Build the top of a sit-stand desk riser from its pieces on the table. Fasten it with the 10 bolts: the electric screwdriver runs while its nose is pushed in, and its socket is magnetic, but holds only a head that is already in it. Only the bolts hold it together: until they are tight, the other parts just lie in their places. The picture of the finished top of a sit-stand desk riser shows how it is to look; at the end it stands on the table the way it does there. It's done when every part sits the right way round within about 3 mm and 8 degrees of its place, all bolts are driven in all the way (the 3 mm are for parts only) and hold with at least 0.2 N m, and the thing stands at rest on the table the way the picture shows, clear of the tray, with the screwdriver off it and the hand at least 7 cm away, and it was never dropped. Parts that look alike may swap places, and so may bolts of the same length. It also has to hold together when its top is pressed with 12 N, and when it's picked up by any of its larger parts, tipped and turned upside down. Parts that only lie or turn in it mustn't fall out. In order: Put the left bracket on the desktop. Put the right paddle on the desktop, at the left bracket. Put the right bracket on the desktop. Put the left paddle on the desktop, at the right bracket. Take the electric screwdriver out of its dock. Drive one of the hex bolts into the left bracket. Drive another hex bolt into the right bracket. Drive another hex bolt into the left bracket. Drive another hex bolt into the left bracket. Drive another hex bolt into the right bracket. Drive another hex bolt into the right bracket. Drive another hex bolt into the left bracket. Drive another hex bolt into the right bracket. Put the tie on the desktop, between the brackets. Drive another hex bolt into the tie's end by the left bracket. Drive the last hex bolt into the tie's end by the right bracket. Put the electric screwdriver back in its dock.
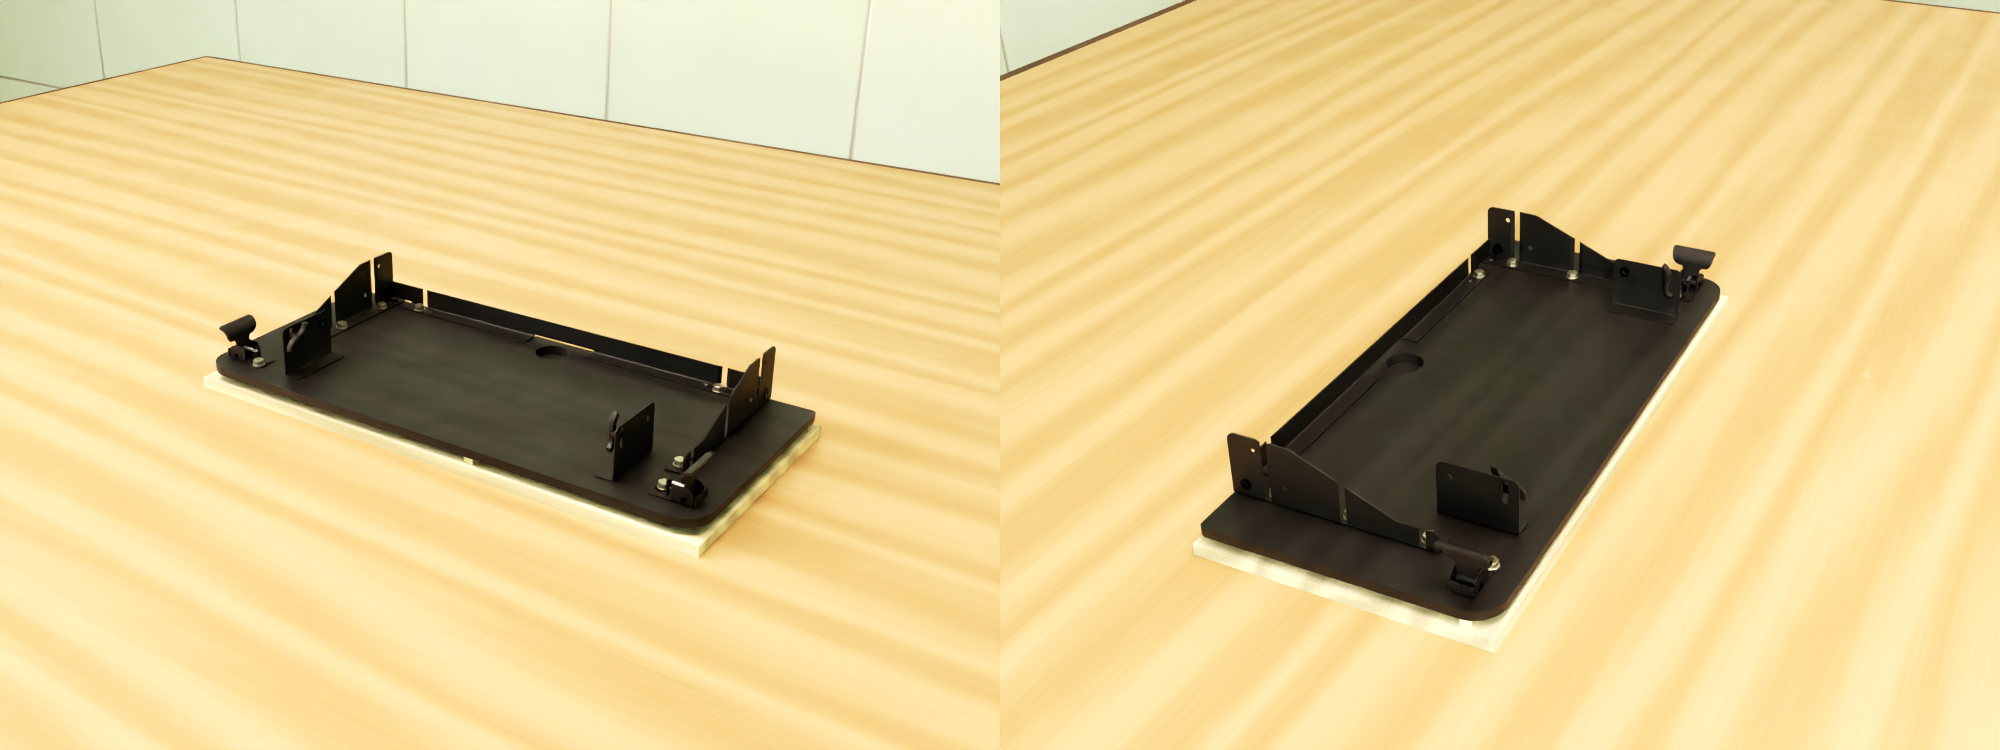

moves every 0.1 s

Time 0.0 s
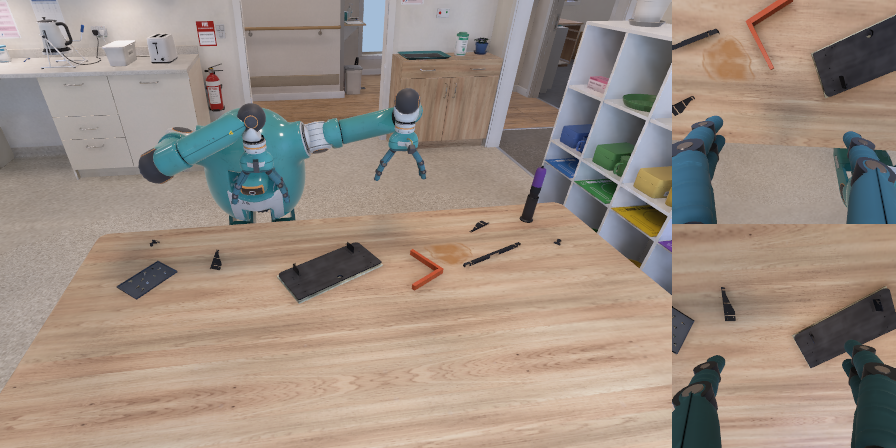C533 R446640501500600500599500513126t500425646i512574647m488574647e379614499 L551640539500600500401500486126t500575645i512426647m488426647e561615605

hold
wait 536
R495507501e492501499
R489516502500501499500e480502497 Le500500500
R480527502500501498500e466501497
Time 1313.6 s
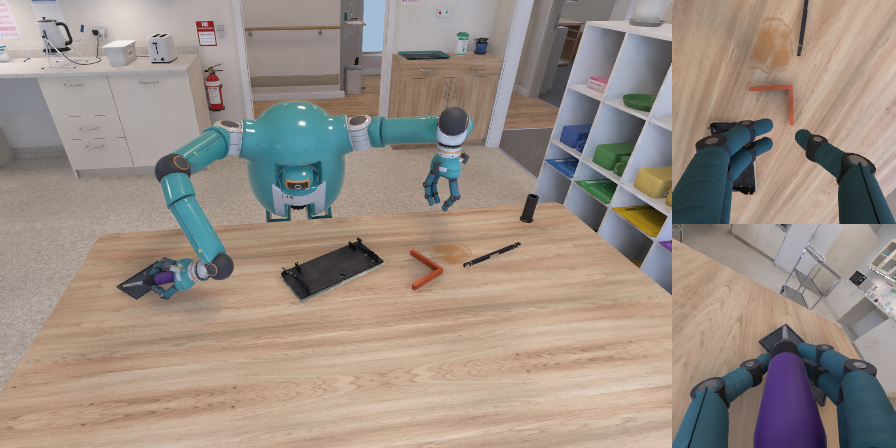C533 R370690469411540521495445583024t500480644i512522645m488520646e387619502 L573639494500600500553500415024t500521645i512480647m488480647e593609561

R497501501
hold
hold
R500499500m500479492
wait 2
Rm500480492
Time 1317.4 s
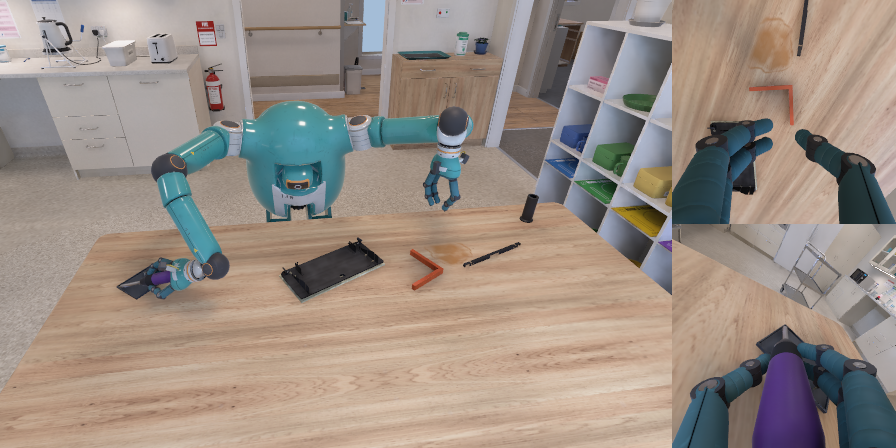C533 R368691470411541521495446584024t500480644i512522645m488520646e384619503 L573639494500600500553500415024t500521645i512480647m488480647e593609561

R499499501494503502500
R500499501492503502500
R500500501492503502500
R499499501492503501500e501497500
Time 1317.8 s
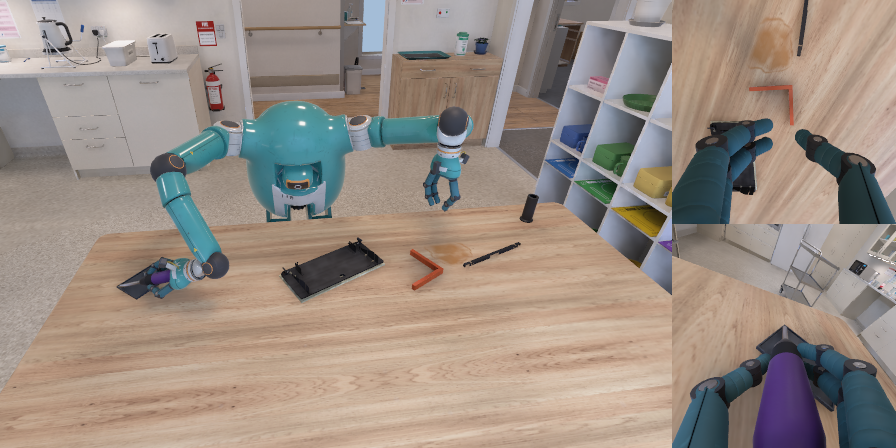C533 R368691470411541521500455589024t500480644i512522645m488520646e384619503 L573639494500600500553500415024t500521645i512480647m488480647e593609561

R499499500492503501500
R499499500492504502500
R500501501491504502500
R499499501491504502500t500527487
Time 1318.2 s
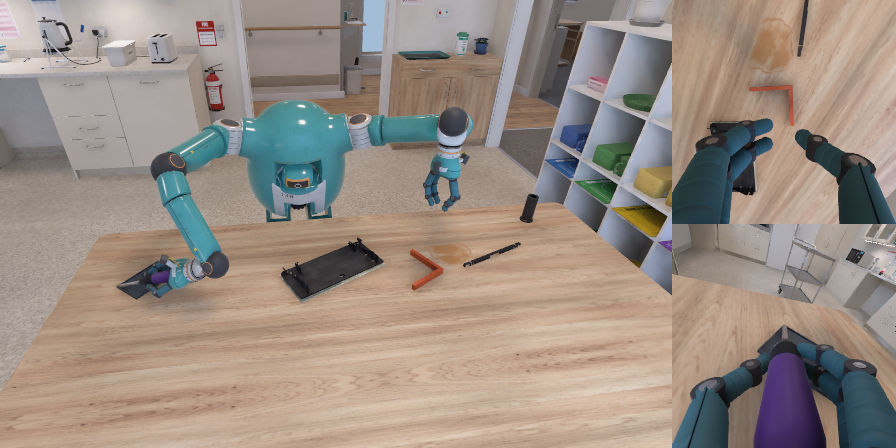C533 R368691470411541520506467594024t500480644i512522645m488520646e384618503 L573639494500600500553500415024t500521645i512480647m488480647e593608561

R499499501492503502500
R500500501495502501500
R500500500497502501500
R499499500498501500500
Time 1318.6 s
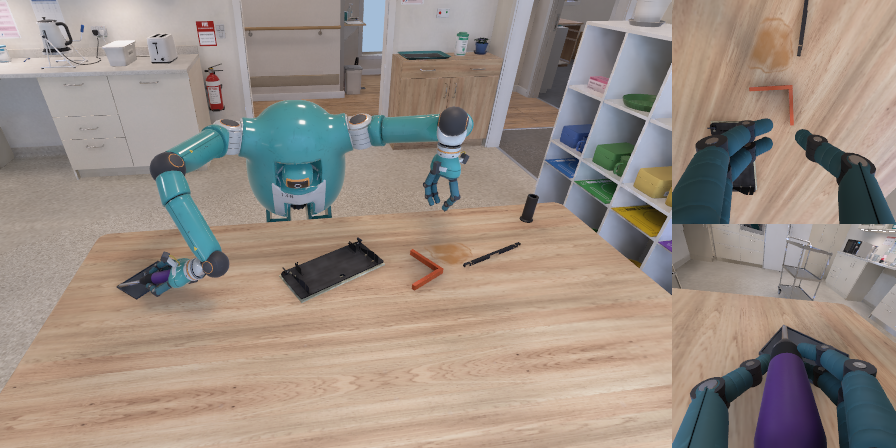C533 R368691470411541520510475596024t500480644i512522645m488520646e384618503 L573639494500600500553500415024t500521645i512480647m488480647e593608561

hold
hold
hold
hold
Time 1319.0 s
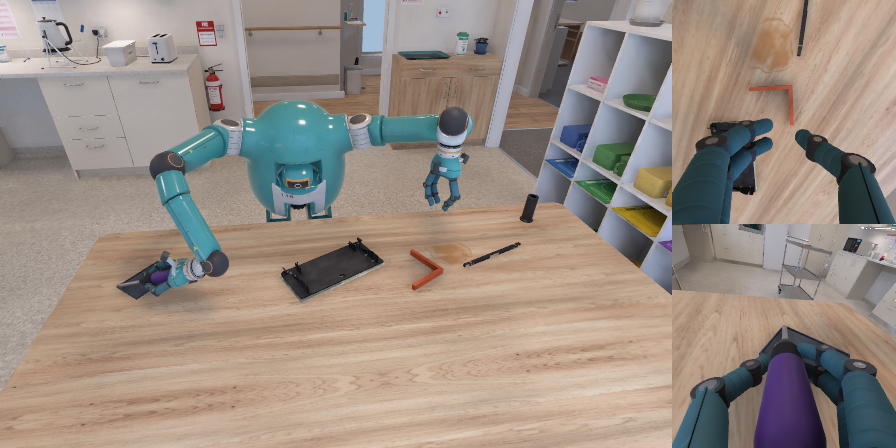C533 R367690470411541519510476597024t500480644i512522645m488520646e383618503 L573639494500600500553500415024t500521645i512480647m488480647e593608561

hold
hold
hold
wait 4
R501500500
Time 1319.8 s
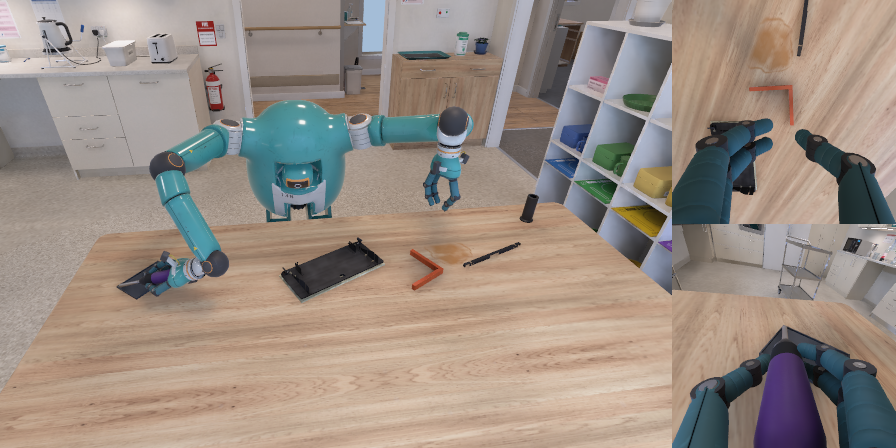C533 R367690470411541519510476597024t500480644i512522645m488520646e383618503 L573639494500600500553500415024t500521645i512480647m488480647e593608561

R502499500
R506497499
R513495498
R516495497
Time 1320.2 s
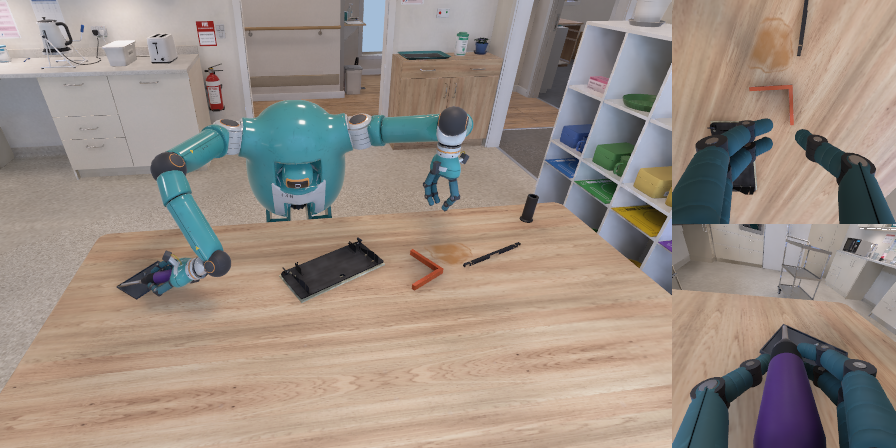C533 R370690470411541519510476597024t500480644i512522645m488520646e385618503 L573639494500600500553500415024t500521645i512480647m488480647e593608561

R515495497
R512497498
R509498498
R505498499
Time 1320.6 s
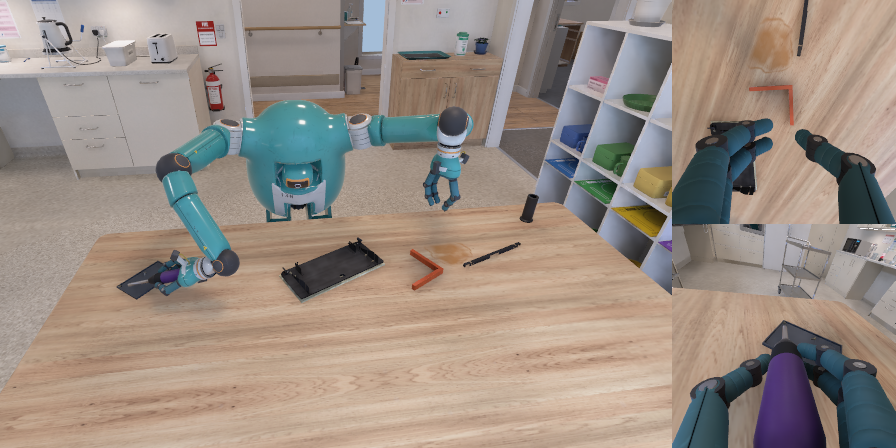C533 R375689469411541519510476597024t500480644i512522645m488520646e388618502 L573639494500600500553500415024t500521645i512480647m488480647e593608561

hold
hold
hold
hold
hold
hold
hold
hold
hold
hold
hold
hold
hold
hold
hold
hold
hold
hold
hold
hold
hold
hold
hold
hold
hold
hold
hold
hold
hold
hold
hold
hold
hold
hold
hold
hold
hold
hold
hold
hold
hold
hold
hold
hold
Ri500477491
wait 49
R498500500498501501500
R494501500495503501500
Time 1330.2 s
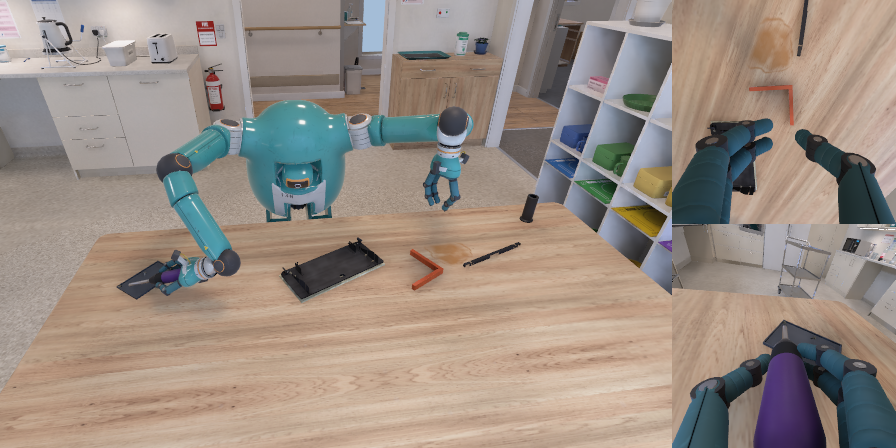C533 R376688469411541519510477597024t500480644i512522645m488520646e389618502 L573639494500600500553500415024t500521645i512480647m488480647e593608561

R489502501491504501500m500479492
R485503501488505501500
R486503501490505501500
R492502501494503501500e497498501
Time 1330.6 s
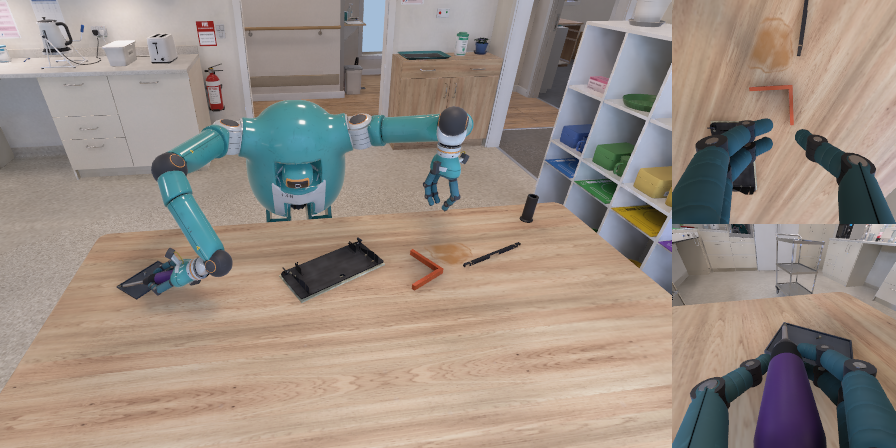C533 R370690469412543520517491598024t500480644i512522645m488520646e385618503 L573639494500600500553500415024t500521645i512480647m488480647e593608561

R496501501
hold
R499500501m500479491
hold
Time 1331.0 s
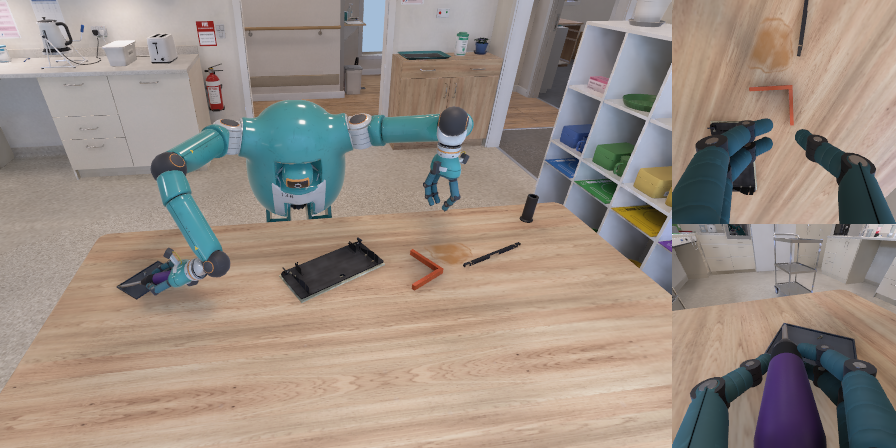C533 R369690470412543519518493598024t500480644i512522645m488520646e384618503 L573639494500600500553500415024t500521645i512480647m488480647e593608561

R500499500
hold
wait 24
R499500499
R498500499
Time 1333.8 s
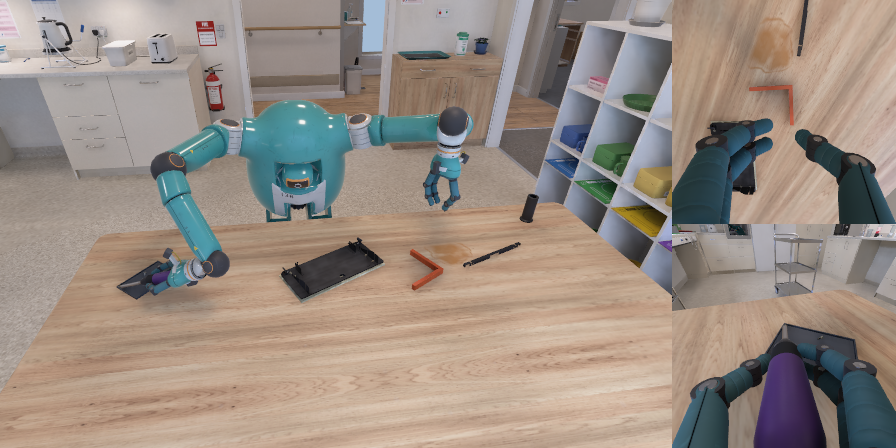C533 R368690469412543519518493598024t500480644i512522645m488520646e384618503 L573639494500600500553500415024t500521645i512480647m488480647e593608561

R498500501
R498500502498501500500
R498500501496502501500
R499499501495502501500
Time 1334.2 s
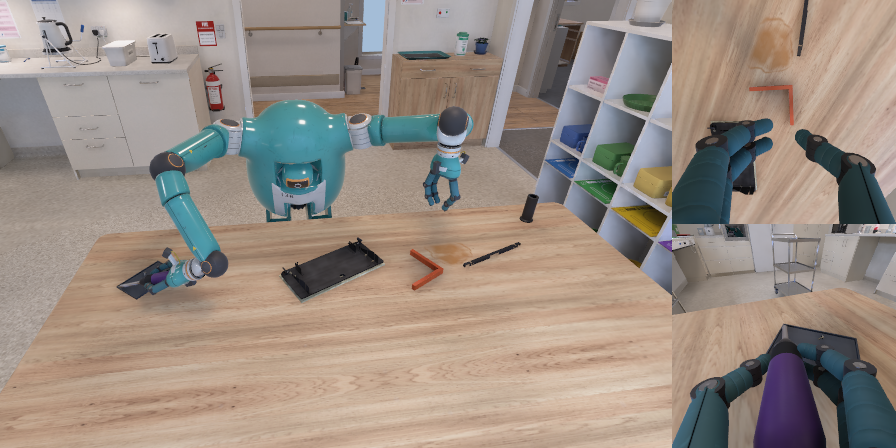C533 R368691470412542519520497598024t500480644i512522645m488520646e383618503 L573639494500600500553500415024t500521645i512480647m488480647e593608561

R500499501493503501500
R500499501492503501500
R499500501493503502500
R499499500493503502500
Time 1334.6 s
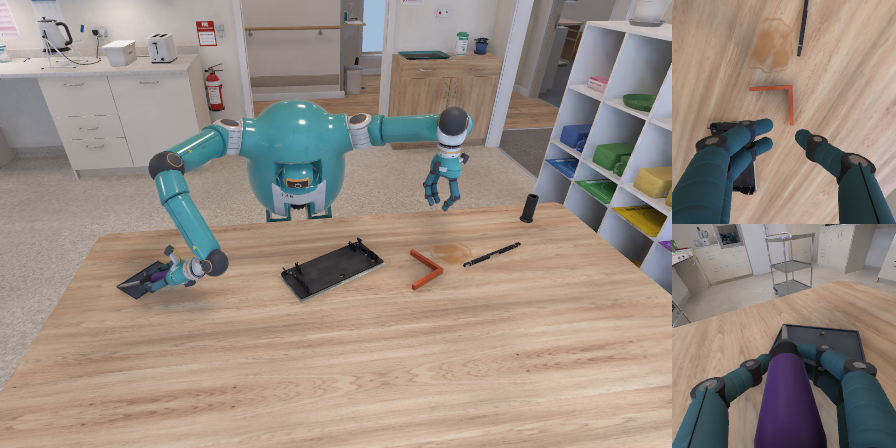C533 R368691470411543519524508597024t500480644i512522645m488520646e383618503 L573639494500600500553500415024t500521645i512480647m488480647e593608561

R499499500492503502500
R499499501491504502500
R499500501491504502500
R499500501492504502500
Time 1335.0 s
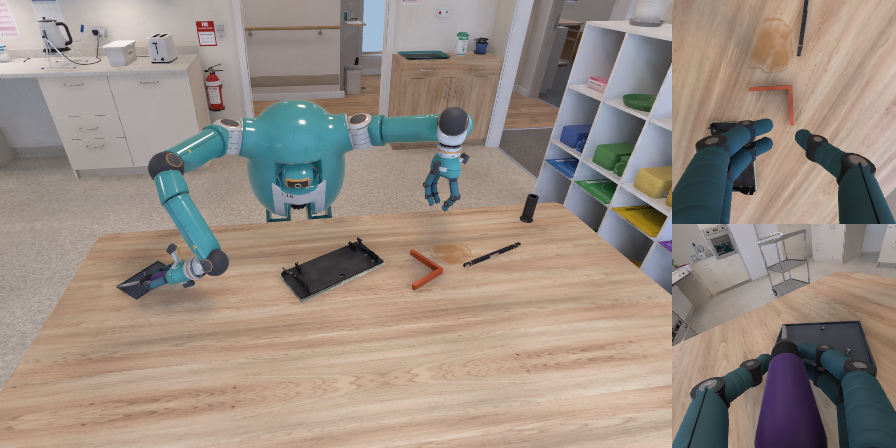C533 R368691470411542518529522593024t500480644i512522645m488520646e382618503 L573639494500600500553500415024t500521645i512480647m488480647e593608561

R499500501493503501500
R499499501495502501500
R499499501496502501500
R499500501498501500500
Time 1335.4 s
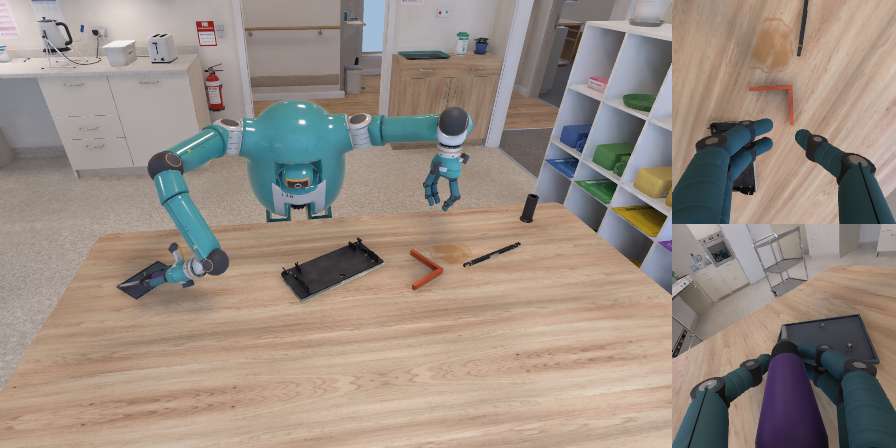C533 R368690470411542517531529590024t500480644i512522645m488520646e382618504 L573639494500600500553500415024t500521645i512480647m488480647e593608561

R499500500
hold
hold
hold
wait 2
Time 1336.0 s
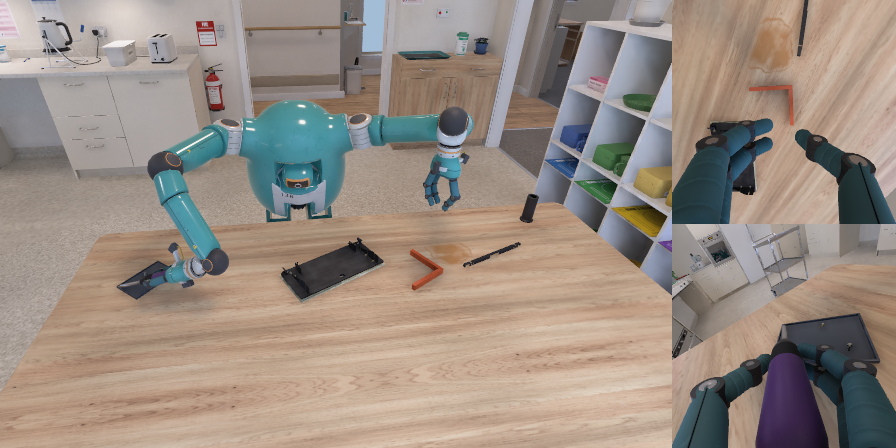C533 R367690470411543517532529590024t500480644i512522645m488520646e382618504 L573639494500600500553500415024t500521645i512480647m488480647e593608561

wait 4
R500499501
R502498500
R507496498
R514495496
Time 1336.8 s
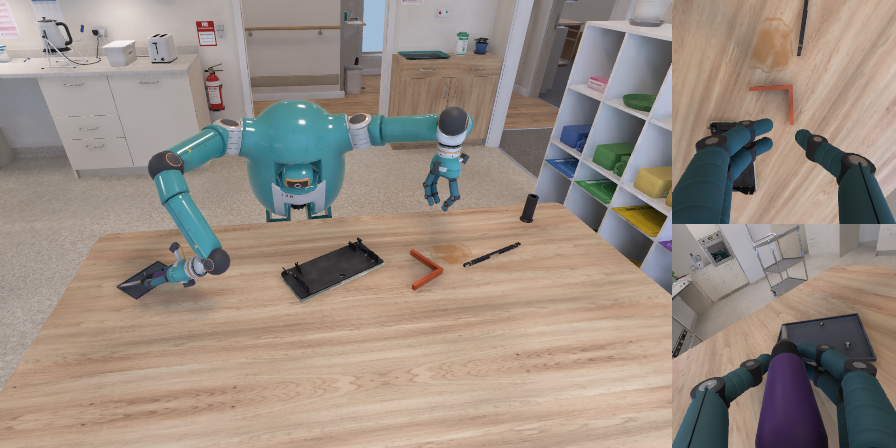C533 R369690470411543518532529590024t500480644i512522645m488520646e382618503 L573639494500600500553500415024t500521645i512480647m488480647e593608561

R516495495e514499496
R514497496 Le500503499
R510497497
R508498499
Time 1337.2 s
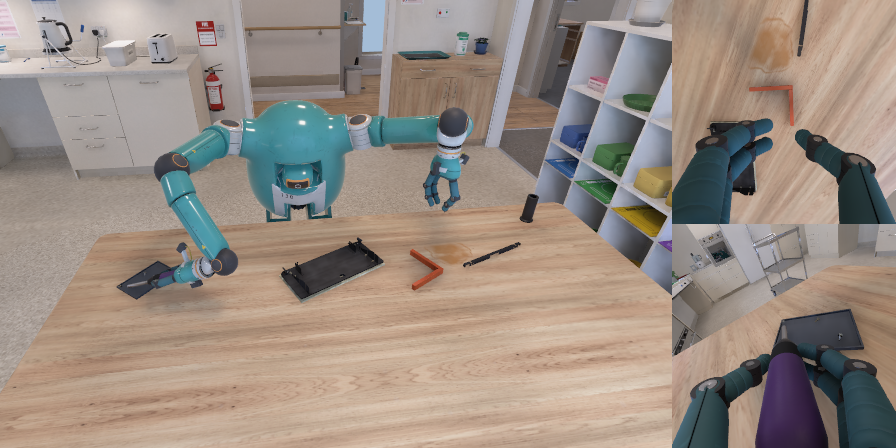C533 R375689468411543518532528590024t500480644i512522645m488520646e387618502 L573639494500600500553500415024t500521645i512480647m488480647e593609561

hold
R502499500
hold
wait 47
Ri500477492
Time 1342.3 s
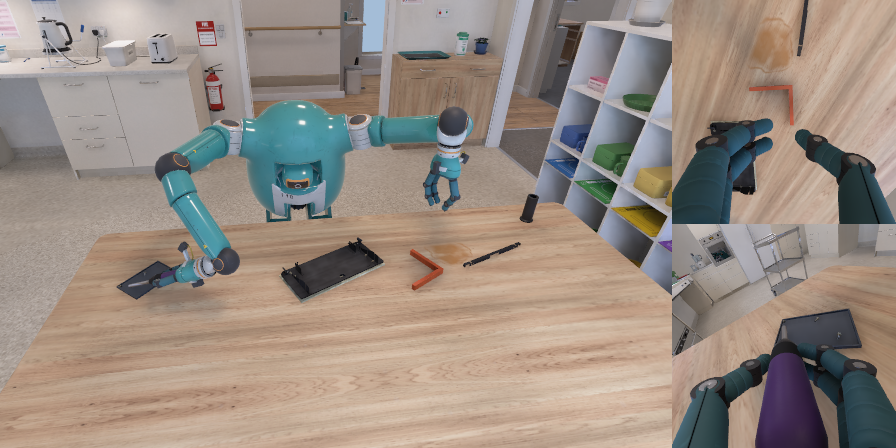C533 R376688468411543517532529590024t500480644i512522645m488520646e388618502 L573639494500600500553500415024t500521645i512480647m488480647e593609561

hold
hold
Ri500477491
hold
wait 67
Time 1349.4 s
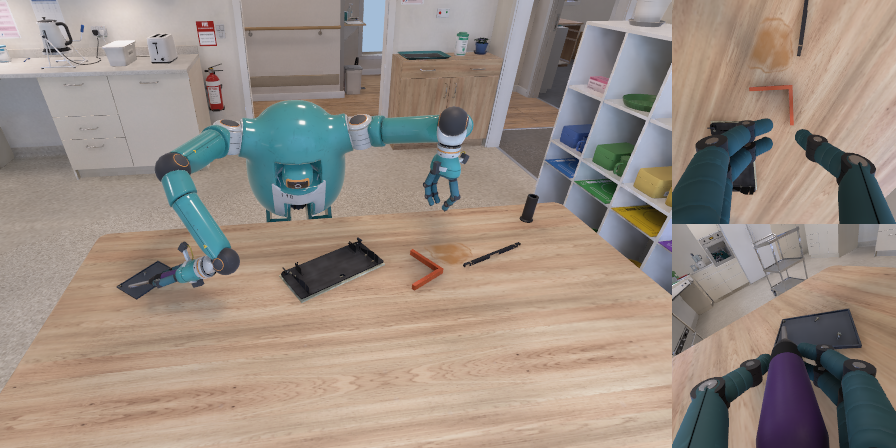C533 R376688468411543517532529590024t500480644i512522646m488520646e388618502 L573639494500600500553500415024t500521645i512480647m488480647e593609561

R497496499499501497500
R493490497498504493500
R487483495497507488500
R482479495496508483500i500476490
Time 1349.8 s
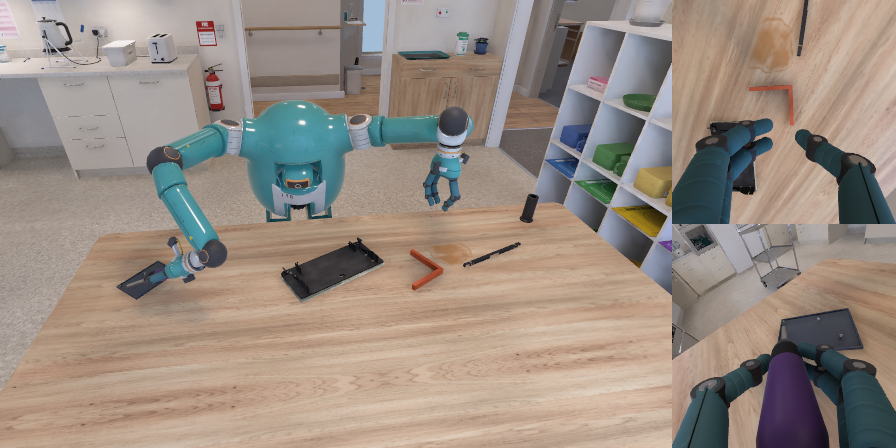C533 R372684467419555522542527587024t500480644i512522646m488520646e382614504 L573639494500600500553500415024t500521645i512480647m488480647e593609561

R479477495494509480500e465476518
R478478497493510480500 Le500500500
R476479498492510480500
R475482501492510481500
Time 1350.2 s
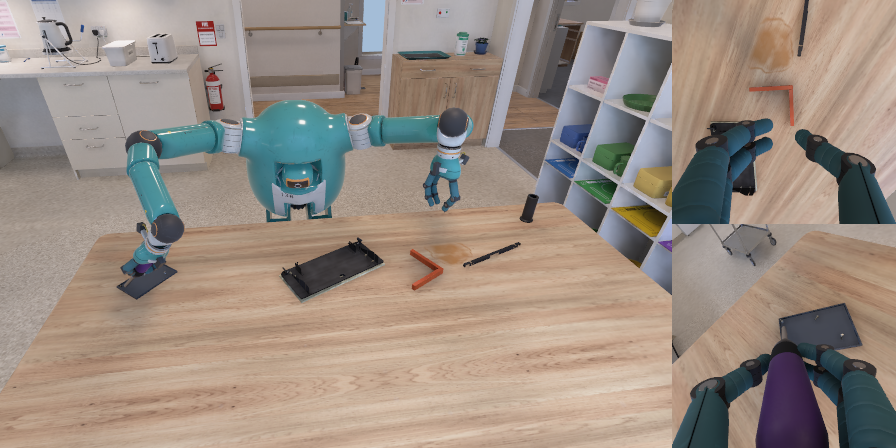C533 R362675466443578525561520577024t500480644i512522646m488520646e366606513 L573639494500600500553500415024t500521645i512480647m488480647e593609561

R474479502490511481500
R473483505490511481500
R473486507489510482500
R473487508488510482500
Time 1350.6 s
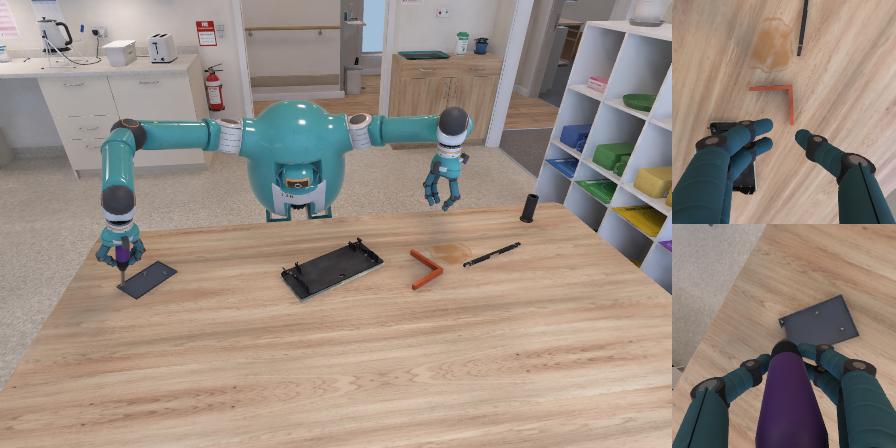C533 R351669468471594518576512563024t500480644i512522646m488520646e351603526 L573639494500600500553500415024t500521645i512480647m488480647e593609561

R472489511488511482500
R471491514487511482500
R475494514487509485500
R480496512489508488500
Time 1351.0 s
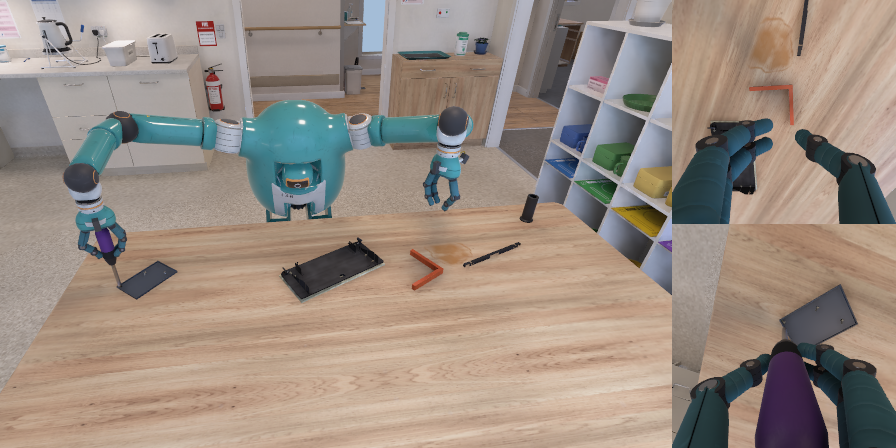C533 R340666473496600502587502550024t500480644i512522646m488520646e337603544 L573639494500600500553500415024t500521645i512480647m488480647e593609561

R487499509493506491500
R492501506495503495500
R496502503497501498500
R499500501499501499500
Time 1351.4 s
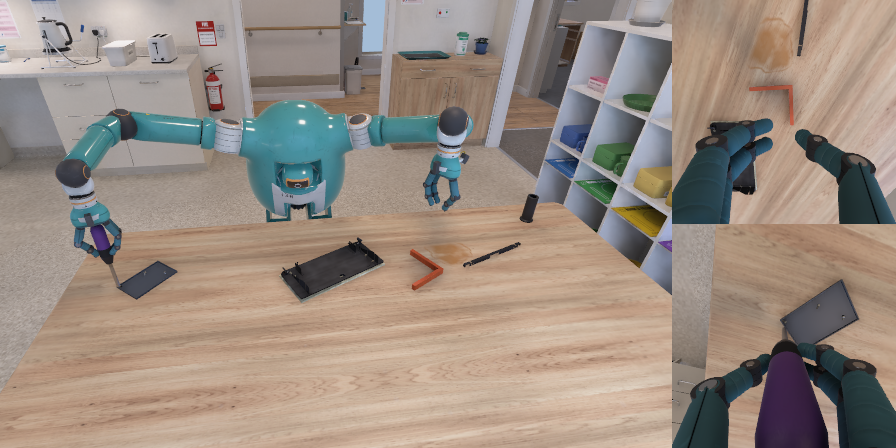C533 R337667475503600495589499546024t500480644i512522646m488520646e334604552 L573639494500600500553500415024t500521645i512480647m488480647e593609561

hold
R500499500
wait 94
R500499501t500526488
R500500503501500500500
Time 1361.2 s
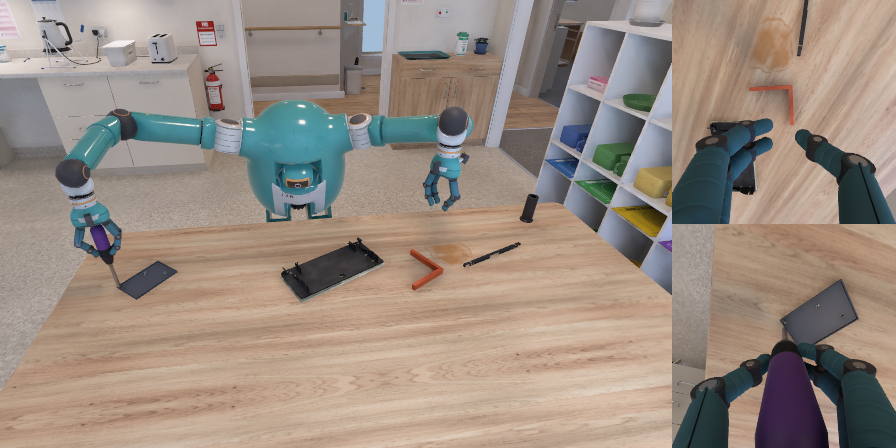C533 R337667475503600496589499546024t500480644i512522646m488520646e334604552 L573639494500600500553500415024t500521645i512480647m488480647e593609561

R499501504502500501500
R499503504502500501500
R500503504502500501500
R500503502
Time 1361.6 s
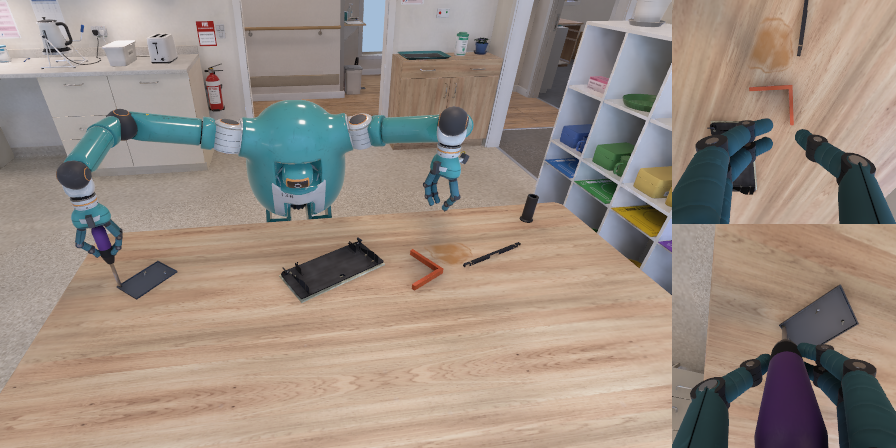C533 R337669476502600498589499545024t500480644i512522646m488520646e334604552 L573639494500600500553500415024t500521645i512480647m488480647e593609561

R501502501
R501501500
R500500500
hold
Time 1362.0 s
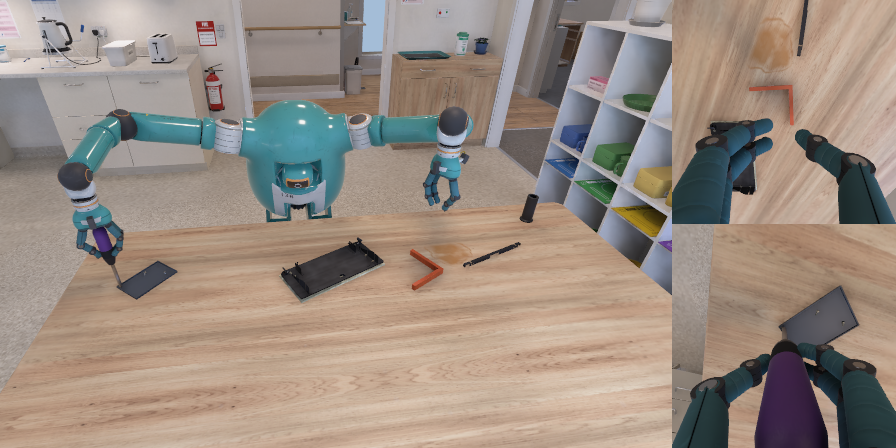C533 R337669477502600499589499545024t500480644i512522646m488520646e334604552 L573639494500600500553500415024t500521645i512480647m488480647e593609561

R500500500
hold
hold
hold
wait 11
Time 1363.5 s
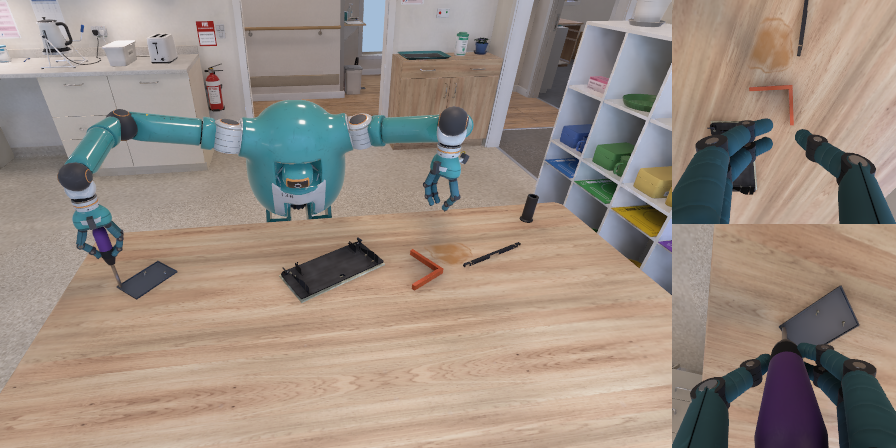C533 R337670477502600499589499545024t500480644i512522646m488520646e334604552 L573639494500600500553500415024t500521645i512480647m488480647e593609561

R501499500500502500500
R503499499500505500500
R506499497500509500500
R507499496500510500500
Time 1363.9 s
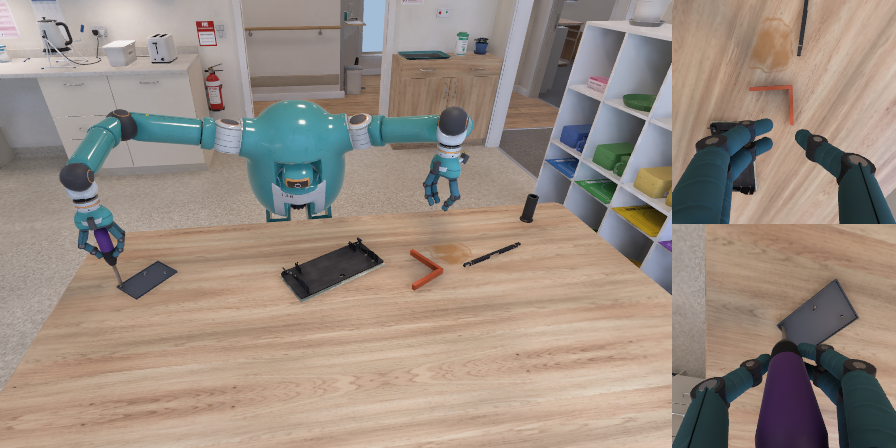C533 R339670476502600499593499537024t500480644i512522646m488520646e334604551 L573639494500600500553500415024t500521645i512480647m488480647e593609561

R503499497500507500500
R499499499
R496499500
R496499501
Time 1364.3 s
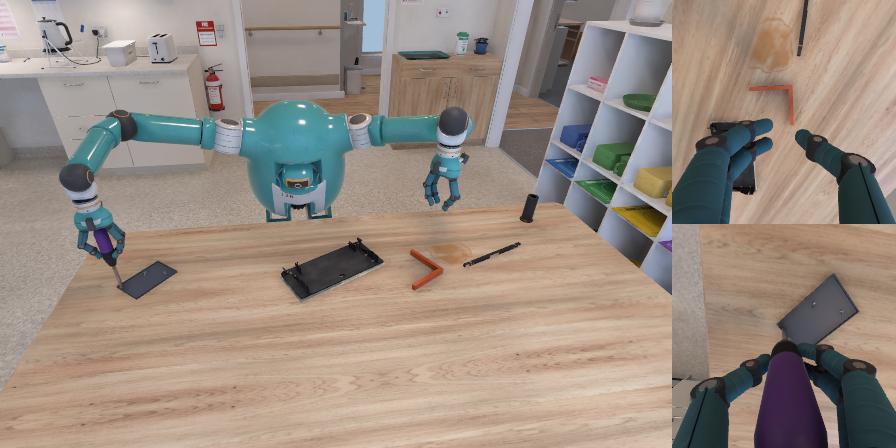C533 R338670475502600499594499533024t500480644i512522646m488520646e334604550 L573639494500600500553500415024t500521645i512480647m488480647e593609561

R497498501
R501495500500498501500
R510491498502491506500
R519489496504484512500
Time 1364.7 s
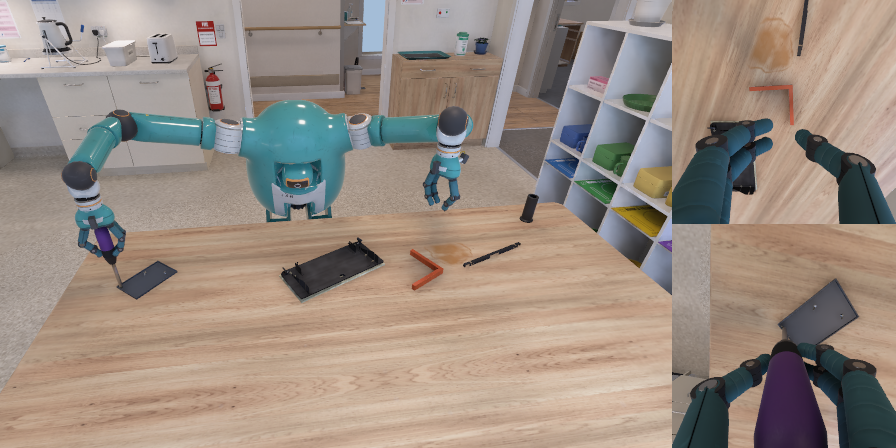C533 R340667475496600500591504541024t500480644i512522646m488520646e334604550 L573639494500600500553500415024t500521645i512480647m488480647e593609561

R526494494506477517500
R530499494509473519500e517493472
R532504494512472519500
R531506494514472519500
